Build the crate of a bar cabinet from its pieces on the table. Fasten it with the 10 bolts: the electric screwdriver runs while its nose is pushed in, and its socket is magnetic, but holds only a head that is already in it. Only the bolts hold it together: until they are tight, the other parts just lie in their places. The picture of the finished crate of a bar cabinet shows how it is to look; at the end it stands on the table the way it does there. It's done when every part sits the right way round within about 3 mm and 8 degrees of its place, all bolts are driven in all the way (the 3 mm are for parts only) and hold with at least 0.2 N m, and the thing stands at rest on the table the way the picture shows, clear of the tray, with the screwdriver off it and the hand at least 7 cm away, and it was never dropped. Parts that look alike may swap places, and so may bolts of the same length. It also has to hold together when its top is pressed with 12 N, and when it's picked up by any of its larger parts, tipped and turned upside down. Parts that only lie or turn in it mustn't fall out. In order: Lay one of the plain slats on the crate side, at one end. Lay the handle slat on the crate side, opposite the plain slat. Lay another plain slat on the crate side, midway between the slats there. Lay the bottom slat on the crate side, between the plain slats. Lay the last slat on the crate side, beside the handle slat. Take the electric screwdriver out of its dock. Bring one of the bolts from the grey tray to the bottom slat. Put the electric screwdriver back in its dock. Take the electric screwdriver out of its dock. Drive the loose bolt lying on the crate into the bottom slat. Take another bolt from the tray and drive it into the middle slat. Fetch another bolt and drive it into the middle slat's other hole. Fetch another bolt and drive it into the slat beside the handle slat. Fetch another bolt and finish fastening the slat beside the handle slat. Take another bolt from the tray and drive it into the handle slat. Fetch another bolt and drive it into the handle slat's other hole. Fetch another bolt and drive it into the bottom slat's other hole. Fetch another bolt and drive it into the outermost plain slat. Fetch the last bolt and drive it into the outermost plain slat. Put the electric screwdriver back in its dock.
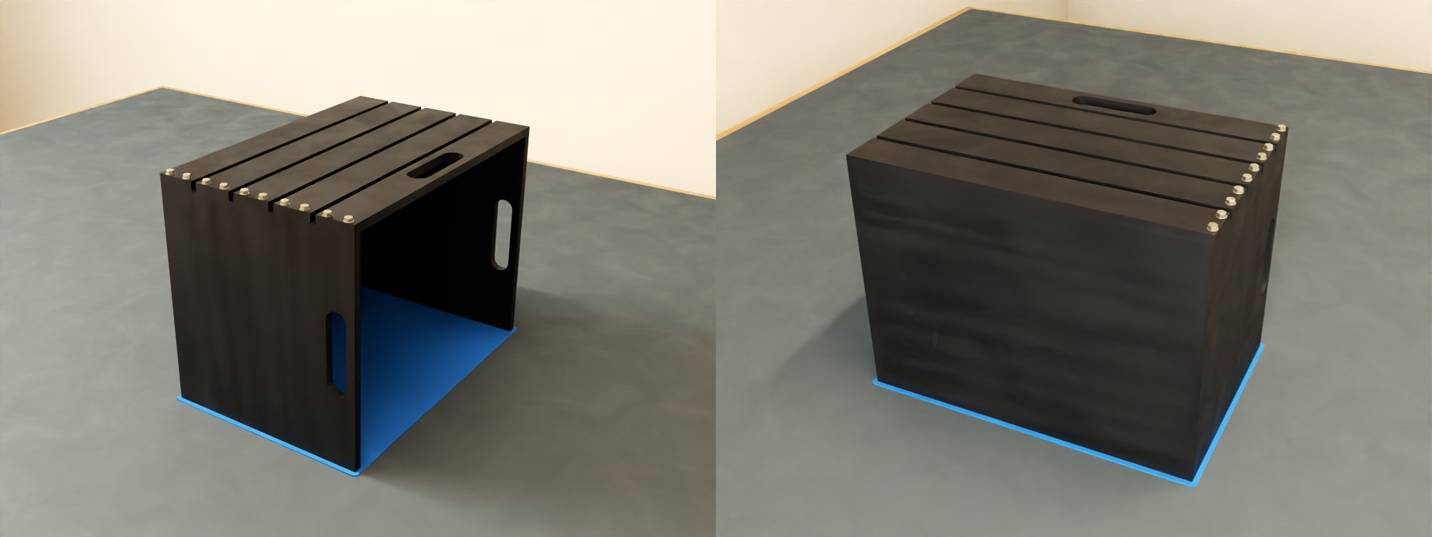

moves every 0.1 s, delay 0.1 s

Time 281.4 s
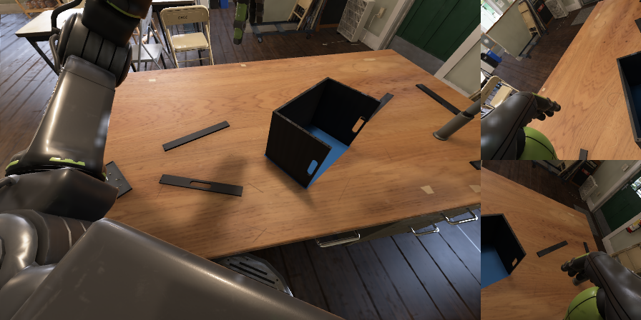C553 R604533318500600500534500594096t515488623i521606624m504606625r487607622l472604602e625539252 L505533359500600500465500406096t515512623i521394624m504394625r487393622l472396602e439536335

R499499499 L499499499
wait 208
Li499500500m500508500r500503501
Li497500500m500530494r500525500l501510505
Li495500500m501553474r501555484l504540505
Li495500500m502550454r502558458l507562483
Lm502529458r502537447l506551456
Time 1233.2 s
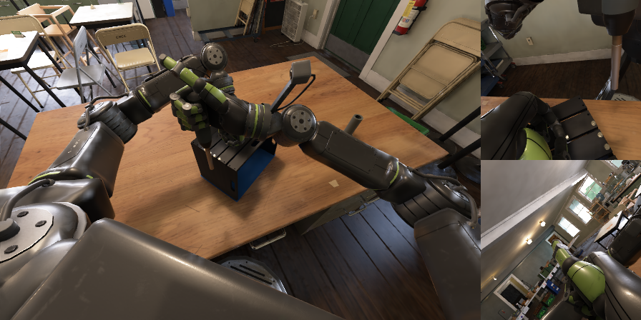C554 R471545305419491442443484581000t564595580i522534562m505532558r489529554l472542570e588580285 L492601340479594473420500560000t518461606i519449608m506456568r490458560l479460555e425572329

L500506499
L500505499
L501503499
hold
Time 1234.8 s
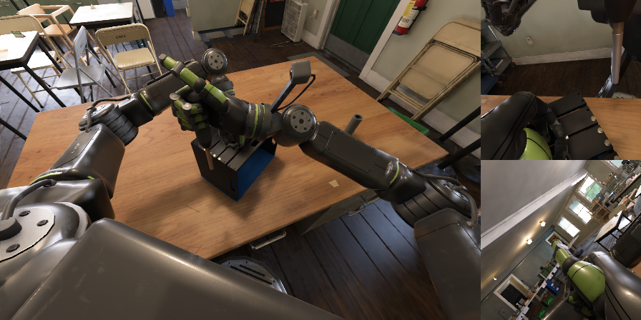C554 R471545305419491442443484581000t564595580i522534562m505532558r489529554l472542570e588580285 L492604340479594473420500560000t517462606i519448608m506456568r490458560l479460555e425574329

Lt500503500i499493500l500500502
Lm500500502r500500503
Li500498500m500500502l500500502
Lm500500502r500500502
Lm500500502r500500502l500500502
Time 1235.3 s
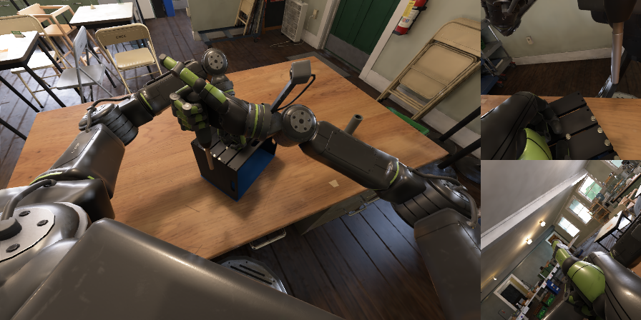C554 R471545305419491442443484581000t564595580i522534562m505532558r489529554l472542570e588580285 L492604340479594473420500560003t517466606i518440608m506457570r490459563l478460557e425574329

R501499502 Li500501500m500500502
R503499508501502500500 Lm500500502r500501501
R506499518501504500500 L500497499m500500502r500501501l501501501
R510499529500506500500e500500499 L500494499
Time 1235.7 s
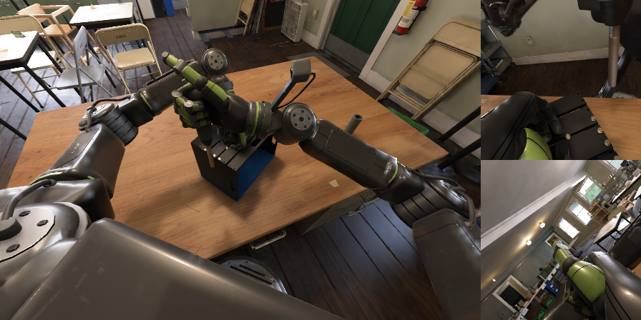C554 R471545307419491442444484581000t564595580i522534562m505532558r489529554l472542570e588581285 L492604340479594473420500560003t517466606i518440608m506457573r490459565l478460559e425574329

R511500534500507500500 L502489502500500499500
R511502534501507500500 L505484508498500496500
R510505530501506500500 L508483517495499491500
R508506525500505500500 L512485528493499486500
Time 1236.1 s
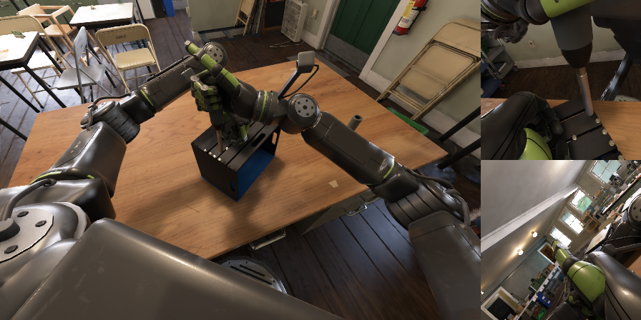C554 R475547323413490451453483587000t564595580i522534562m505532558r489529554l472542570e587583284 L494600343484594471420505560003t517466606i518440608m506457574r490460566l479461559e427573330

R505506516500504500500e497503500 L513489529493499485500
R504504509 L511492522494499488500
R503502504501502500500 L507494512497499493500
L503497504
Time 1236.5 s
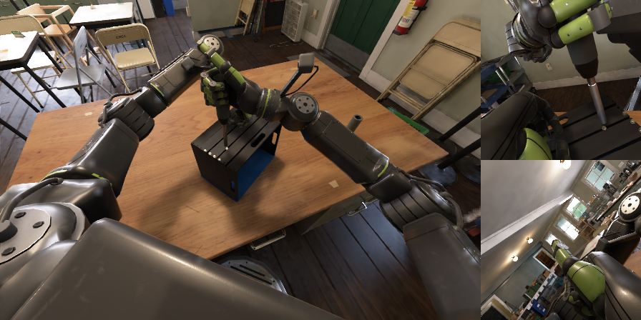C554 R477550330411490455457483589000t564595580i522534562m505532558r489529554l472542570e585585284 L499595354502592461422526557003t517466606i518440608m506457574r490460566l479461559e435572332

hold
L500499498500500500500
R500499499500500499500
hold
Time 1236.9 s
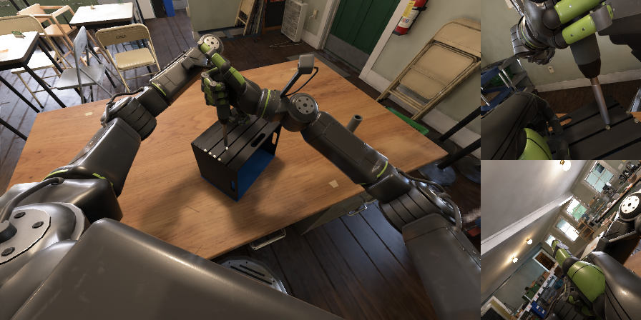C554 R477550330411490456458483589000t564595580i522534562m505532558r489529554l472542570e585585284 L499595354503592461422527556003t517466606i518440608m506457574r490460566l479461559e436572332

hold
R501498498
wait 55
R501499498
R501501498
R501503498
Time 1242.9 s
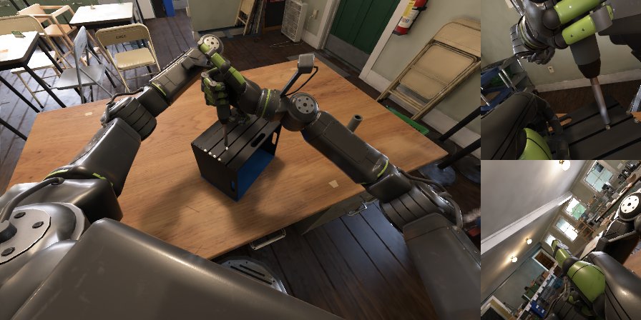C554 R477550330411490456458483589000t564595580i522534562m505532558r489529554l472542570e585585284 L499595354503592461422527557003t517466606i518440608m506457574r490460566l479461559e436572332

R502505498
R502505498
R501503498
R500501498
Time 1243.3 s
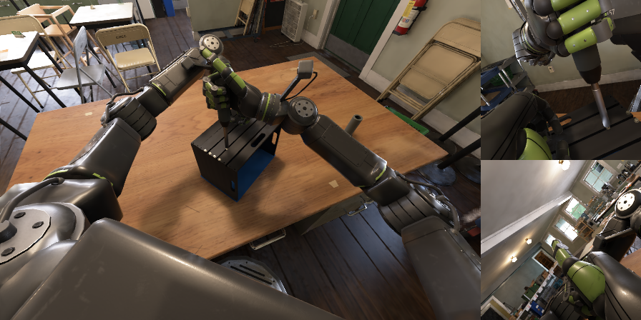C554 R478553330411490456458483589000t564595580i522534562m505532558r489529554l472542570e585587283 L499595354503592461422527557003t517466606i518440608m506457574r490460566l479461559e436572332

R500501498
hold
hold
hold
hold
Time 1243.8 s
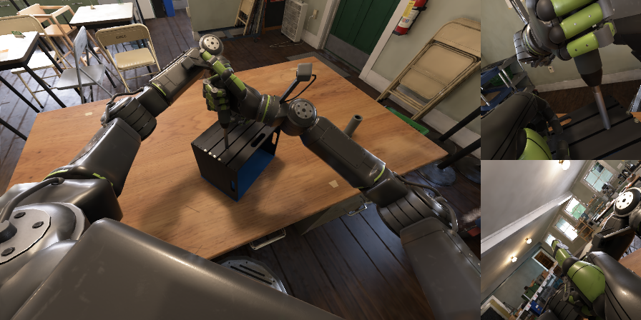C554 R478553330411490456458483589000t564595580i522534562m505532558r489529554l472542570e585588283 L499595354503592461422527557003t517466606i518440608m506457574r490460566l479461559e436572332

hold
hold
hold
hold
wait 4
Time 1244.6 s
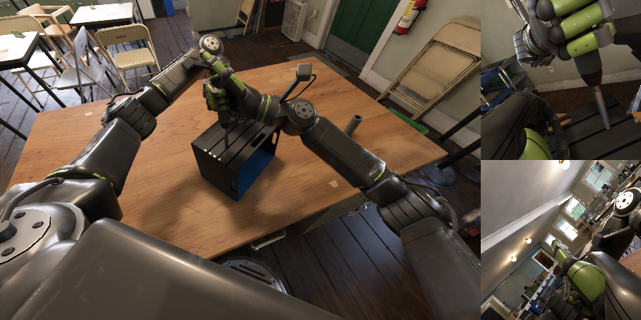C554 R478553330411490456458483589000t564595580i522534562m505532558r489529554l472542570e585588283 L499595354503592461422527557003t517466606i518440608m506457574r490460566l479461559e436572332

hold
hold
hold
hold
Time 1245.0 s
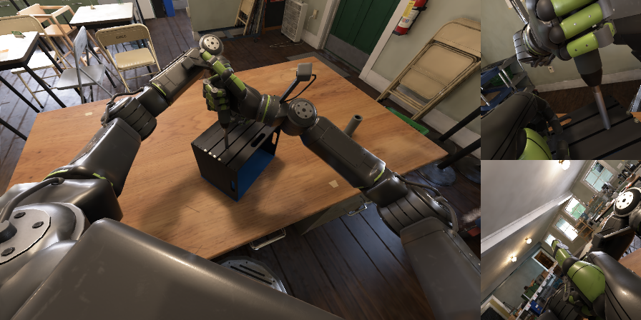C554 R478553330411490456458483589000t564595580i522534562m505532558r489529554l472542570e585588283 L499595354503592461422527557003t517466606i518440608m506457574r490460566l479461559e436572333

hold
hold
hold
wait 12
R501501499
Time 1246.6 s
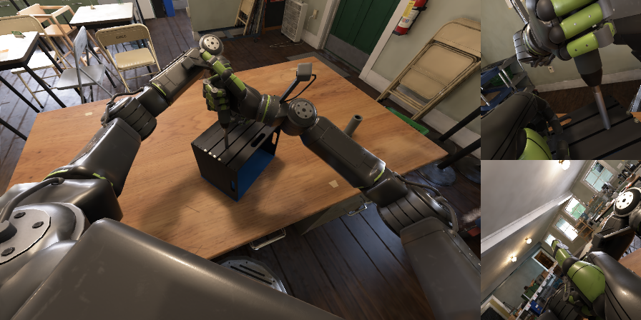C554 R478553330411490456458483589000t564595580i522534562m505532558r489529554l472542570e585588283 L499595354503592461422527557003t517466606i518440608m506457574r490460566l479461559e436572333

R501502499
R501504499500500501500
R501504499
L501499499
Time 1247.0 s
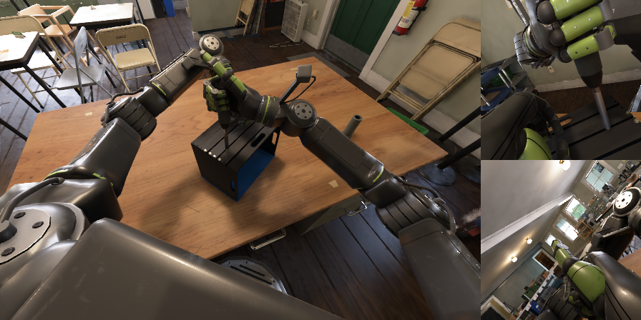C553 R478554330411490456458483589000t564595580i522534562m506532558r489529554l472542570e584588283 L499595355503592461422527557003t517466606i518440608m506457574r490460566l479461559e436572333

R501502499
R501502499
hold
R501502499499500501500
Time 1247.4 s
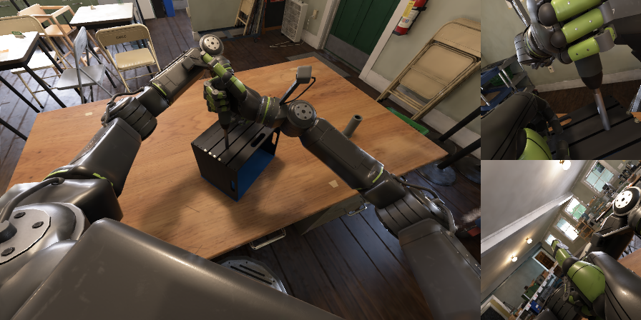C554 R478554330411490456458482589000t564595580i522534562m506532558r489529554l472542570e584589282 L499595355503592461422527557003t517466606i518440608m506457574r490460566l479461559e437572333

R501501499
hold
R500499499
R500498499500500500500
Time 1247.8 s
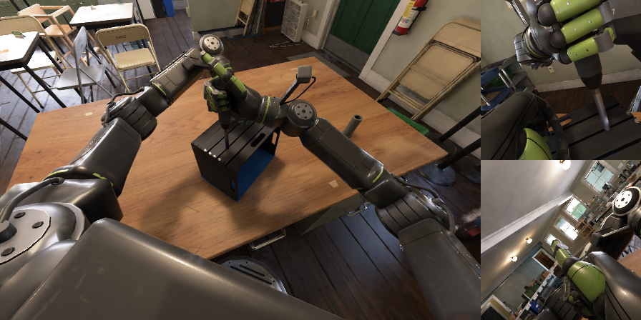C554 R478554331411490456458483589000t564595580i522534562m506532558r489529554l472542570e584589282 L499595355503592461422527557003t517466606i518440608m506457574r490460566l479461559e437572333

R500498499
hold
hold
hold
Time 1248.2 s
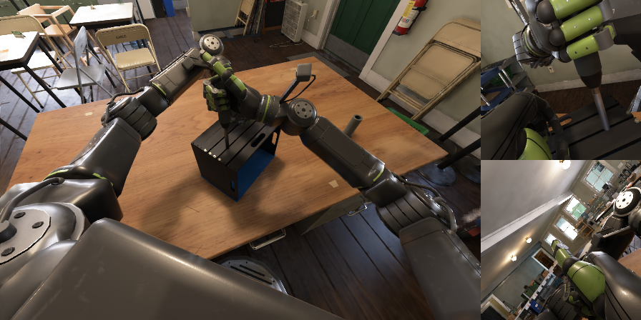C554 R478554331411491456457483589000t564595580i522534562m506532558r489529554l472542570e584588283 L499595355503592461422527557003t517466606i518440608m506457574r490460566l479461559e437572333

hold
R500499498
hold
hold
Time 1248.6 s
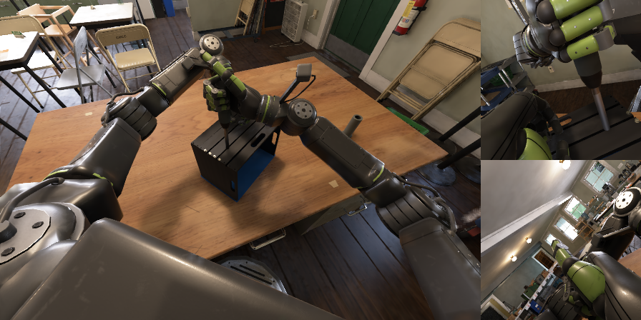C554 R478554331411491456458483589000t564595580i522534562m506532558r489529554l472542570e584588283 L499595354503592461422527557003t517466606i518440608m506457574r490460566l479461559e437572333

hold
hold
hold
hold
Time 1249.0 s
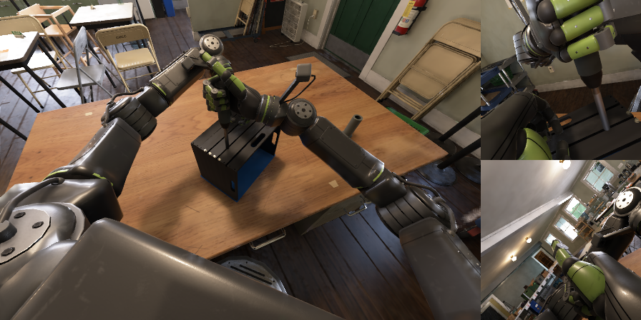C554 R477554330411491456458483589000t564595580i522534562m506532558r489529554l472542570e584588283 L499595354503592461422527557003t517466606i518440608m506457574r490460566l479461559e436572333

hold
hold
hold
hold
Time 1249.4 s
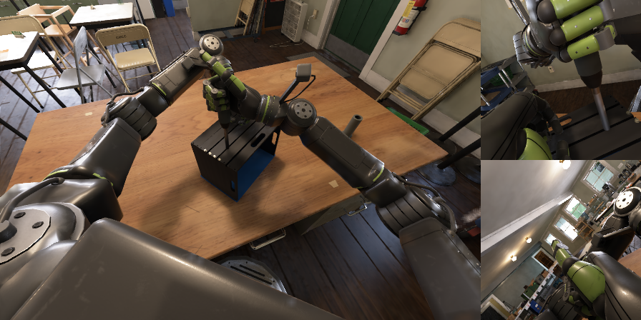C554 R477554330411491456458483589000t564595580i522534562m506532558r489529554l472542570e584588283 L499595354503592461422527557003t517466606i518440608m506457574r490460566l479461559e436572333

hold
hold
hold
hold
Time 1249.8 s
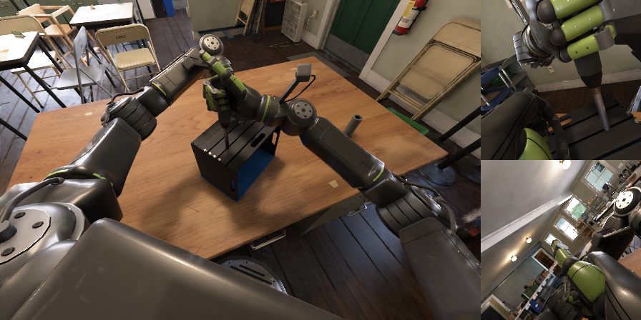C554 R477554330411491456458483589000t564595580i522534562m506532558r489529554l472542570e584588283 L499595354503592461422527557003t517466606i518440608m506457574r490460566l479461559e436572333

hold
hold
R501498498 L501499497
R500495498 L500499492
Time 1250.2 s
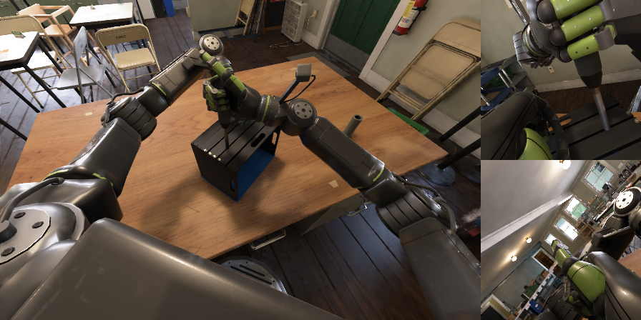C554 R477554330411491456458483589000t564595580i522534562m506532558r489529554l472542570e584588283 L499595354503592461422527557003t517466606i518440608m506457574r490460566l479461559e436572333

R500491497 L499499485
R500485494500499500500 L498498476
R501482490500497500500 L497498471
R501483481501494500500e505490503 L497498475
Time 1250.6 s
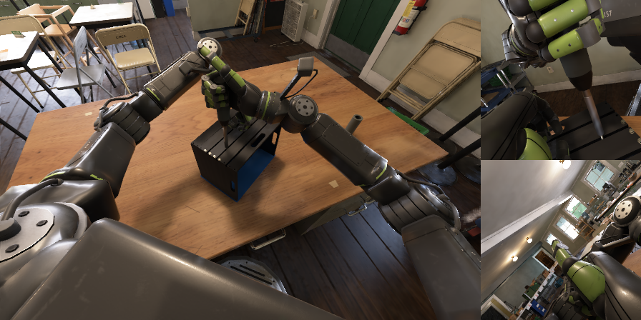C554 R477550329411490455457483589000t564595580i522534562m506532558r489529554l472542570e585586283 L499595347503592461422527557003t517466606i518440608m506457574r490460566l479461559e432574331

R501489473501491500500 L499499482
R501496472500490499500 L501499490
R501501475500491499500
R501504483501494500500
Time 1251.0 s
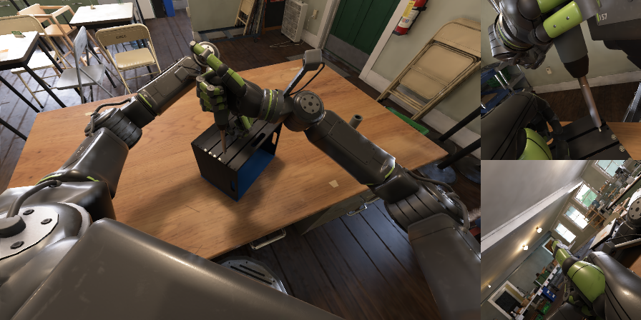C554 R478547319418490444446483583000t564595580i522534562m506532558r489529554l472542570e587584284 L498595341503592461422527557003t517466606i518440608m506457574r490460566l479461559e427577329

R501504490501496500500
hold
hold
hold
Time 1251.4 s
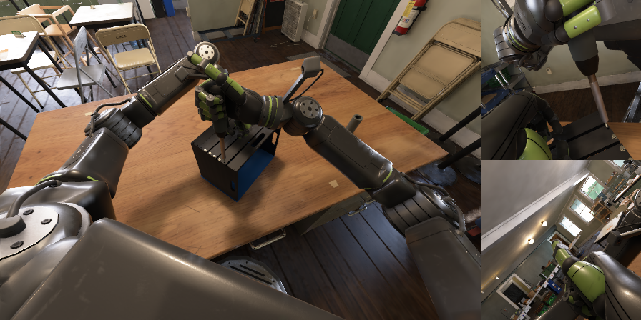C554 R478549315421490440442483580000t564595580i522534562m506532558r489529554l472542570e587586282 L498595341503592461422527556003t517466606i518440608m506457574r490460566l479461559e427577329

hold
hold
hold
hold
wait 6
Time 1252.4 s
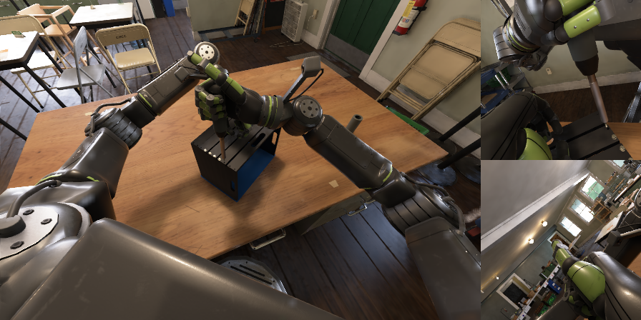C554 R478549315421490440442483580000t564595580i522534562m506532558r489529554l472542570e587586283 L498595341503592461422527557003t517466606i518440608m506457574r490460566l479461559e427577329

hold
hold
hold
hold
hold
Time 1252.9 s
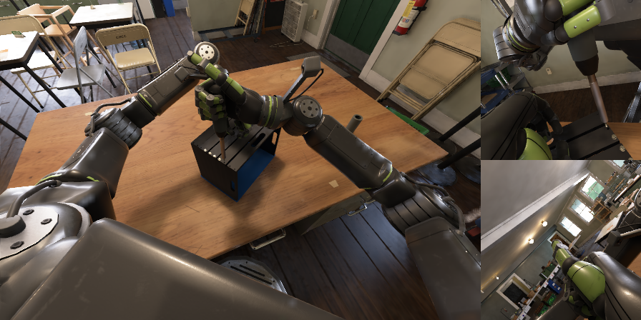C554 R478549315421490440442483580000t564595580i522534562m506532558r489529554l472542570e587586283 L498595341503592461422527557003t517466606i518440608m506457574r490460566l479461559e427577329

hold
hold
hold
hold
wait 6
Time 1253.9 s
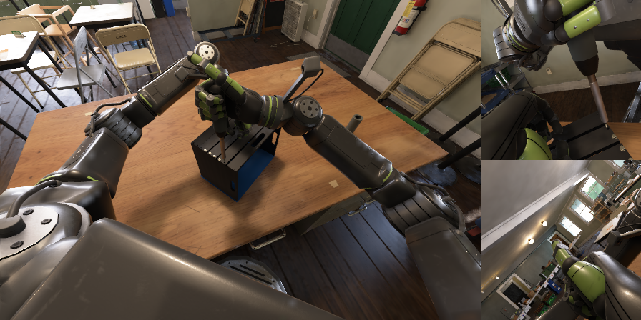C554 R478549315421490440442483580000t564595580i522534562m506532558r489529554l472542570e587586283 L498595341503592461422527557003t517466606i518440608m506457574r490460566l479461559e427577329

hold
hold
hold
hold
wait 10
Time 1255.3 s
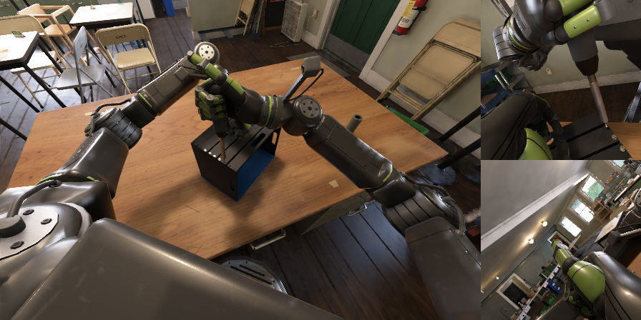C554 R478549315421490440442483580000t564595580i522534562m506532558r489529554l472542570e587586283 L498595341503592461422527557003t517466606i518440608m506457574r490460566l479461559e427577329

hold
hold
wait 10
R500499498
R500500498
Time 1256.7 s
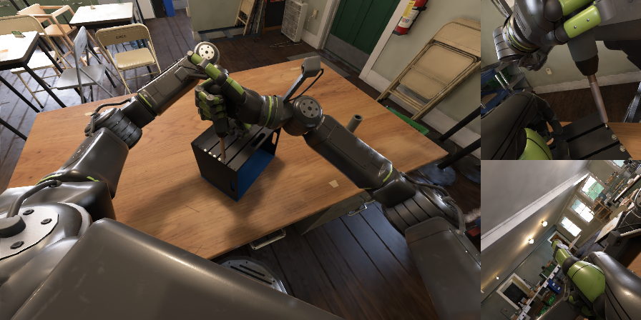C554 R478549315421490440442483580000t564595580i522534562m506532558r489529554l472542570e587586283 L498595341503592461422527557003t517466606i518440608m506457574r490460566l479461559e427577329

R500501498
R500502498
R501502498
R501502498
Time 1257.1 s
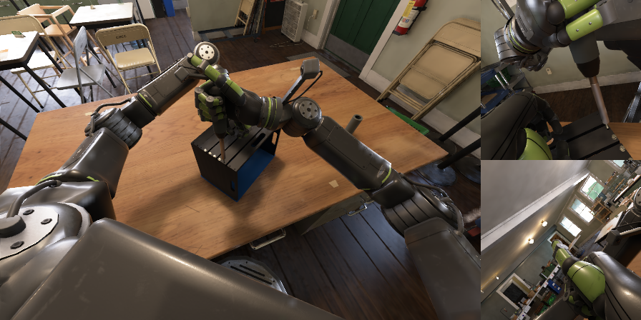C554 R478549315421490440442483580000t564595580i522534562m506532558r489529554l472542570e586587282 L498595341503592461422527557003t517466606i518440608m506457574r490460566l479461559e427577329

R501501498
R500501498
hold
hold
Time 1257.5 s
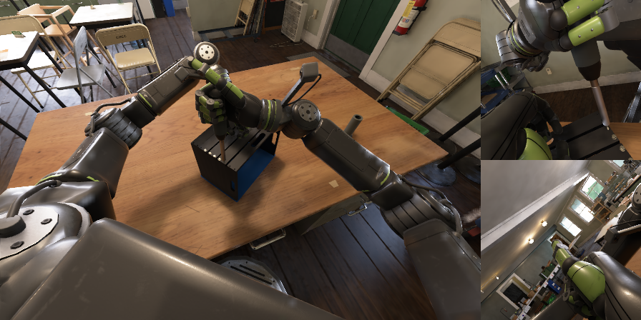C554 R478551315421490440442483580000t564595580i522534562m506532558r489529554l472542570e586588282 L498595341503592461422527557003t517466606i518440608m506457574r490460566l479461559e427577329

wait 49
L501498499
R501500498 L504494504500497500500
R501502498 L507488509500493501500e503491504
R501504498 L511480517499487502500
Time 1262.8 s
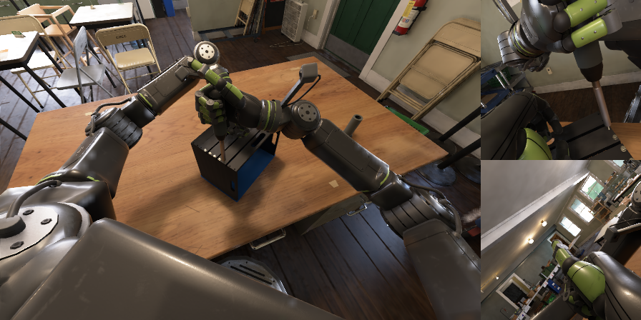C554 R478551315421490440442483580000t564595580i522534562m506532558r489529554l472542570e586588282 L499594342504592460421527555003t517466606i518440608m506457574r490460566l479461559e427576329

R501504498500500500500 L514474525498480502500t500501500
R501504498 L514473531497474502500t500499501
R501506498499500501500 L510476534495470503500
R501505499 L501485533493468503500t500499500
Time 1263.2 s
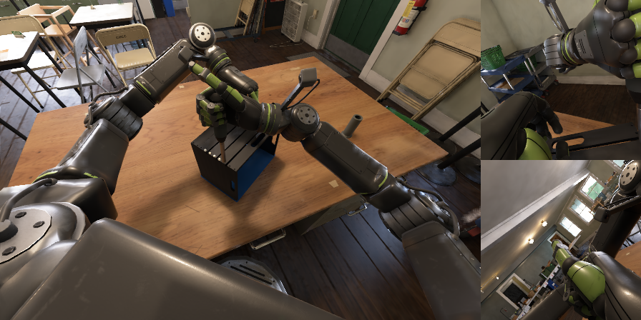C554 R478553315421490440442483580000t564595580i522534562m506532558r489529554l472542570e586589281 L504585353512591460409526531003t517466606i518440608m506457574r490460566l479461559e429571331

R501504499 L490496529492466503500
L479510522491465503500e462502484
L471520516490465504500
R501503500 L465525511490466504500
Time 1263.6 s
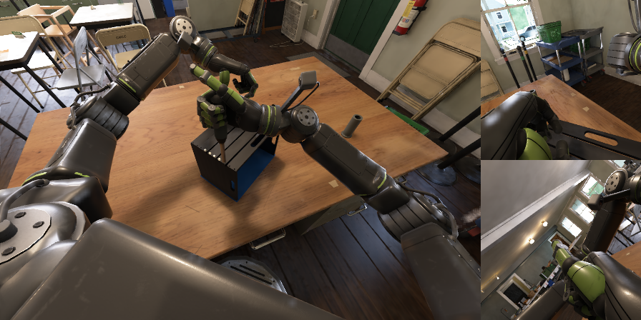C554 R478554315421490440442482580000t564595580i522534563m506532558r489529554l472542570e586590281 L501583366528587459404522481002t517465606i518440608m506457574r490460566l479461559e419570328

R501504500 L462527508490468504500
L459527506490468504500
L457527505490469505500
L455526502490471505500
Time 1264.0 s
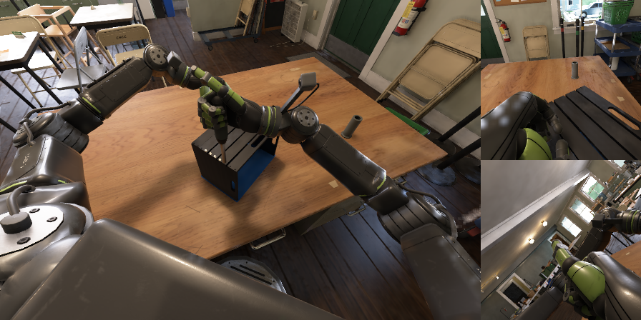C553 R478554315421490440442482579000t564595580i522534563m506532558r489529554l472542570e586591281 L486595370542583463424510435002t517465606i518440608m506457574r490460566l479461559e400571316

L453525498490472505500
R501504500 L452522492491474505500
L453519488492476506500
L452519487492476506500
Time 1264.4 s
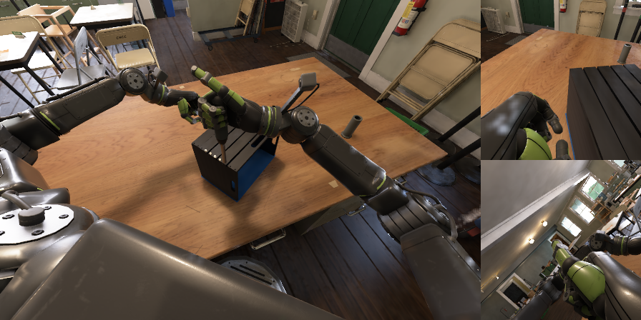C553 R478554315421490440442482580000t564595580i522534563m506532558r489529554l472542570e586591281 L466606370551581471457494410002t517465606i518440608m506457574r490460566l479461559e386564301

L453520488492476506500
L454520485492477506500
L455519481493479506500
L456518476494481506500e491474473
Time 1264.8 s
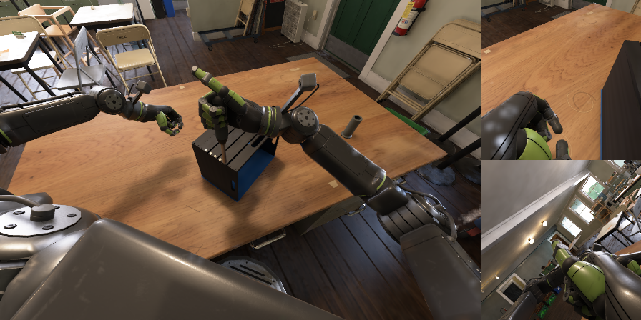C553 R478554316421490440442482580000t564595580i522534563m506532558r489529554l472542570e586591281 L446615366552583479492481402002t517465606i518440608m506457574r490460566l479461559e378552289

Re500502500 L457518472495483506500
R501503499 L460517470495483506500
L461516469495484506500e498475479
L462518469495484506500
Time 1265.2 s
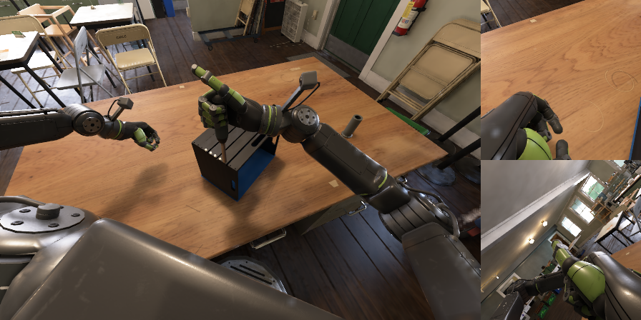C553 R479554316421490440442482579000t564595580i522534563m506532558r489529554l472542570e587590281 L429621356550585486517474405002t517465606i518440608m506457574r490460566l479461559e376539278

R501504500 L461518469496484506500
L461518469496484506500
L462517470495484506500
R500503500 L463515469495484507500
